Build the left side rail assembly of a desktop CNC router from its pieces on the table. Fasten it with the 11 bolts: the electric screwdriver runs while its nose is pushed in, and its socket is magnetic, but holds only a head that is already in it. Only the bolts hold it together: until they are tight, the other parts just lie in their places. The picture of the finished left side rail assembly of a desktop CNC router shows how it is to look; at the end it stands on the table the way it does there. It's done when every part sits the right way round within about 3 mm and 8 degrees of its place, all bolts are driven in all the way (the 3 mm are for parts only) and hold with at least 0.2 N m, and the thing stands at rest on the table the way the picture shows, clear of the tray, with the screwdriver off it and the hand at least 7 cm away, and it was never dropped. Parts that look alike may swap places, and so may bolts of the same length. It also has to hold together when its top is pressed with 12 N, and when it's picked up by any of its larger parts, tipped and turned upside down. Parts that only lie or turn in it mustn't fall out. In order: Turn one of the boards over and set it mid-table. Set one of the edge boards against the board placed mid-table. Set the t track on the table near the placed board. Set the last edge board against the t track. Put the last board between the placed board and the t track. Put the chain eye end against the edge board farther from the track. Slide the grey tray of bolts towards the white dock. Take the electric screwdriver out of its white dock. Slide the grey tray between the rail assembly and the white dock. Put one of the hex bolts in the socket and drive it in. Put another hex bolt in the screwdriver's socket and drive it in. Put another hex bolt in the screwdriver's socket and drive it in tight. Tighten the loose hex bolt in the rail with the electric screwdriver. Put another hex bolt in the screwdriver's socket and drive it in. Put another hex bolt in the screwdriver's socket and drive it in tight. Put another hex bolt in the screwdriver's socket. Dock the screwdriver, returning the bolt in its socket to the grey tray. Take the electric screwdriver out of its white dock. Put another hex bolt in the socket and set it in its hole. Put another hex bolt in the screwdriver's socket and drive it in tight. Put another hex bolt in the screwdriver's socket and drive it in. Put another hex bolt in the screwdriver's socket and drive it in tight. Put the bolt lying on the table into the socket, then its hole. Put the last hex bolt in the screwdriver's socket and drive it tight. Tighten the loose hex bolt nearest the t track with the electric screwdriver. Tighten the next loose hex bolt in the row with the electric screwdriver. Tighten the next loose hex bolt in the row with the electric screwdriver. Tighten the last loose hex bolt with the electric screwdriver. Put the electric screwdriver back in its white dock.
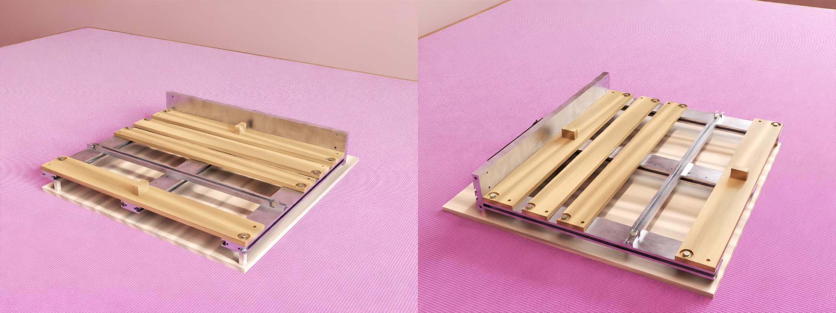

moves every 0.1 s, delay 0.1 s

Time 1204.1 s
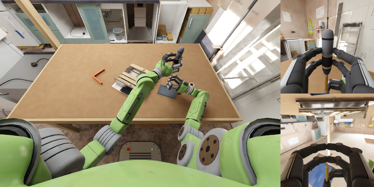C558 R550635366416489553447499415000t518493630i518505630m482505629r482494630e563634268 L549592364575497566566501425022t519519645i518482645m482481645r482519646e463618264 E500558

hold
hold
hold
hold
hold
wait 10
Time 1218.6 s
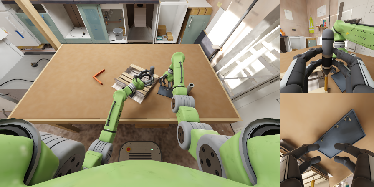C558 R549663369481597484545494411034t518475630i518525631m482525630r482475631e553612304 L516625366578493563563500422022t518519645i518482645m482481646r482519646e451634251 E500558

hold
hold
hold
hold
Lt500471485
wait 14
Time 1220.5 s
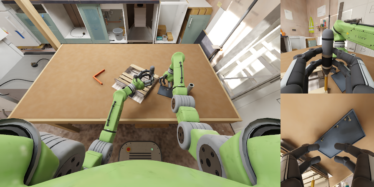C558 R549663369481597484545494411034t518475630i518525631m482525630r482475631e553612304 L516625366578493563563500422021t518519645i518482645m482481646r482519646e451634252 E500558

hold
hold
hold
hold
hold
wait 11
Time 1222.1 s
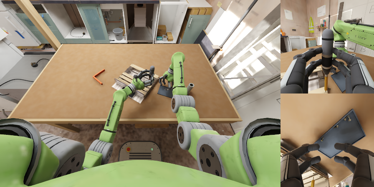C558 R549663369481597484545494411034t518475630i518525631m482525630r482475631e553612304 L516625366578493563563500422021t518519645i518482645m482481646r482519646e451634252 E500558

hold
hold
hold
hold
hold
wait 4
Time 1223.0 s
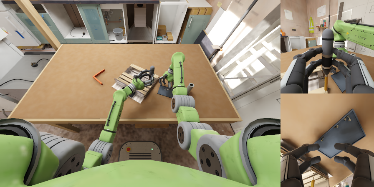C558 R549663369481597484545494411034t518475630i518525631m482525630r482475631e553612304 L516625366578493563563500422021t518519645i518482645m482481646r482519646e451634252 E500558

hold
hold
hold
hold
hold
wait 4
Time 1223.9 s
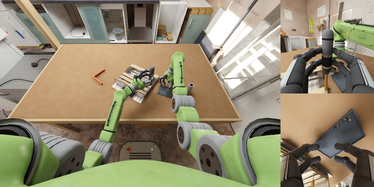C558 R549663369481597484545494411034t518475630i518525631m482525630r482475631e553612304 L516625366578493563563500422021t518519645i518482645m482481646r482519646e451634252 E500558

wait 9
R500498499
R500495498501501501500 Li500541474
R500490497502504504500
R500485496504507508500
R500481496505511513500
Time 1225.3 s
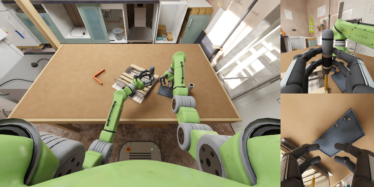C558 R549661369478597486543496410034t518475630i518525631m482525630r482475631e554611302 L516626366578493563563500422021t518519645i518482645m482481646r482519646e451634251 E500558

R501481495506515518500e516500482
R501482495507517522500 L502497499e501500502
R501483496507517524500 L506492499
R501484496506517525500 L511486498
R502483496505516525500 L518475496
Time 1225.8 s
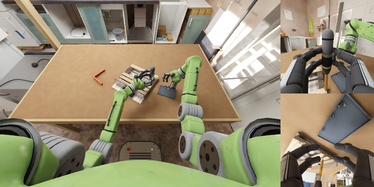C558 R549651368447584507515518403034t518475630i518525631m482525630r482475631e561615292 L517625366578493563563501422021t518519645i518482645m482481646r482519646e451635252 E500558

R501485495504515526500 L524468495500499500500
R500485495504514526500 L528461495
R499485495503514527500 L529459495500499500500
R499486495502513528500 L528460495i500541475
R499487495502511528500 L528461496501499500500
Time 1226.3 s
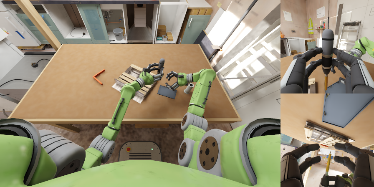C558 R549641367420550532477524406034t518475630i518525631m482525630r482475631e565622279 L530608364577494564564500423021t518519645i518482645m482481646r482519646e454629256 E500558

R499487496502510528500 L530460496
R499487496502509529500 L529462496500499499500
R500487496502508527500 L523471497
R499489496502506523500 L516482497500499500500
R498492497501504517500 L508491498
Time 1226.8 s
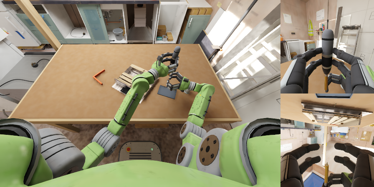C558 R549632366413505549451508413034t518475630i518525631m482525630r482475631e564628270 L545590363576494565565500424021t518519645i518482645m482481646r482519646e461620262 E500558

R498494498501502510500
L499499499
R499499499500500501500 L499499499
hold
R499500499
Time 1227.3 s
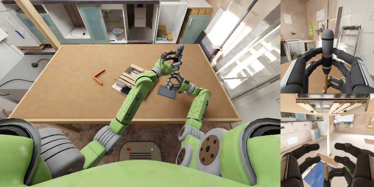C558 R549629365415490552447500415034t518475630i518525631m482525630r482475631e562630268 L548588363575494565566500424021t518519645i518482645m482481646r482519646e462619263 E500558

hold
hold
hold
hold
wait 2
Lm499542475
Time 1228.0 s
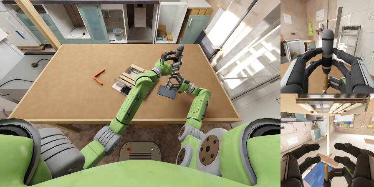C558 R549630365415490552447500415034t518475630i518525631m482525630r482475631e562630268 L548588363575494565566500424021t518519645i518482645m482481646r482519646e462619263 E500558

hold
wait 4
Lm499542475
Li499541475m499542475
Li499541475m499542475
Li499541475m499542475
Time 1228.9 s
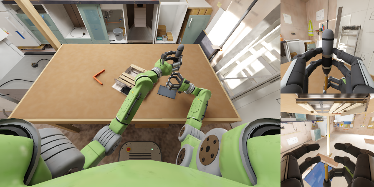C558 R549630365415490552447500415034t518475630i518525631m482525630r482475631e562630268 L548588363575494565566500424021t518519645i518482645m482481646r482519646e462619263 E500558

Li499541475m499542475
Li499541475m499542475
Li499541475m499542475r499456470
Li499541475m499542475r499456470
Li499541475m499542475r499456470
Li499541475m499542475r499456470
Rt500502500i500498499m500498500r500502499 Li499541475m499542475r499456470
Rt500508501i500492500m500493500r500508500 Li499541475m499542475r499456470
Rt500506501i500495500m500495500r500505500 Li499541475m499542475r499456470
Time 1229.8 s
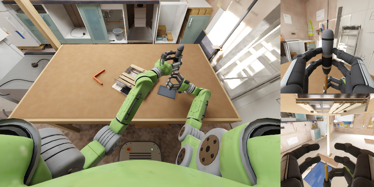C558 R549630365415490552447500415033t518475630i518525631m482525630r482475631e562630268 L548588363575494565566500424021t518519645i518482645m482481646r482519646e462619263 E500558

Rt500501500i500496499m500497499r500503499 Li499541475m499542475r499456470
Rt500501498i500496498m500497498r500503498 Li499541475m499542475r499456470
Rr500503498 Li499541475m499542475r499456470
Rt500502499m500497499r500503499 Li499541475m499542475r499456470
Rt500502500i500498500m500497500r500503500 Li499541475m499542475r499456470
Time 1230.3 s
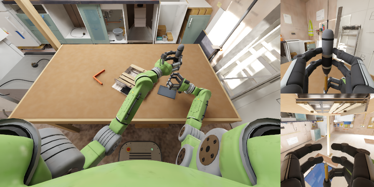C558 R549630365415490552447500415019t518481629i518517629m482518629r482483629e562630268 L548588363575494565566500424021t518519645i518482645m482481646r482519646e462619263 E500558

Ri500498500 Li499541475m499542475r499456470
Rt500502500m500498500r500502500 Li499541475m499542475r499456470
Rt500502500i500498500m500498500r500502500 Li499541475m499542475r499456470
Rt500502500i500498500m500498500r500502500 Li499541475m499542475r499456470
Rt500502500i500498500m500498500r500502500 Li499541475m499542475r499456470
Rt500502500i500498500m500498500r500502500 Li499541475m499542475r499456470
Rt500502500i500498500m500498500r500502500 Li499541475m499542475r499456470
Rt500502500i500498500m500498500r500502500 Li499541475m499542475r499456470
Rt500500501i500502502m500501502r500498502 Lt501471484i499541475m499542475r499456470
Rm500502502 Li499541475m499542475r499456470
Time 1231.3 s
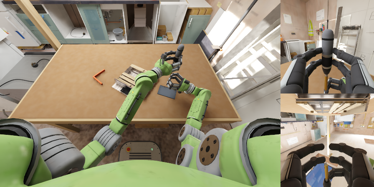C558 R549630365415490552447500415009t518487629i518512629m482512629r482488629e562630268 L548588363575494565566500424021t518519645i518482645m482481646r482519646e462619263 E500558

Li499541475m499542475r499456470
Ri500501500 Lt500471485i499541475m499542475r499456470
Li499541475m499542475r499456470
R499497499 Li499541475m499542475r499456470
R499496500 Li499541475m499542475r499456470
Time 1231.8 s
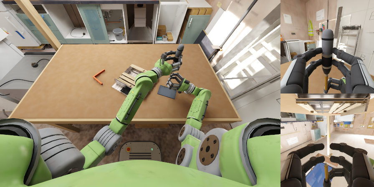C558 R549630365415490552447500415012t518486630i518514631m482514631r482486631e562630268 L548588363575494565566500424021t519519645i518482645m482481646r482519646e462619263 E500558

R499494500 Li499541475m499542475r499456470
R499492500 Li499541475m499542475r499456470
R498491500 Li499541475m499542475r499456470
R498491500 Li499541475m499542475r499456470
R499492500 Li499541475m499542475r499456470
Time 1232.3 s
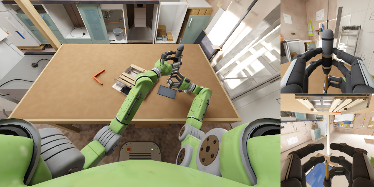C558 R549626366415490552447500415012t518486630i518514631m482514631r482486631e562630268 L548588363575494565566500424021t519519645i518482645m482481646r482519646e462619263 E500558

R499493499 Li499541475m499542475
Li499541475m499542475
R499498499 Li499541475m499542475
hold
hold
hold
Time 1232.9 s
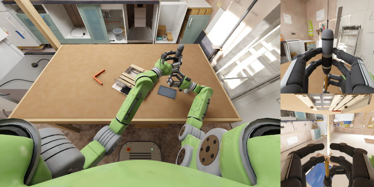C558 R549624366415490552447500415012t518486630i518514631m482514631r482486631e562629268 L548588363575494565566500424021t519519645i518482645m482481646r482519646e462619263 E500558

hold
Rt500501500i500499500m500499500r500501500
Rt500502500i500497499m500497499r500503499
R500500501t500506497i500491495m500491495r500509495
Rt500509495i500487492m500487492r500514492
Rt500512493i500484490m500483490r500517490
Ri500488493
Rt500507497i500489495m500487493r500513493
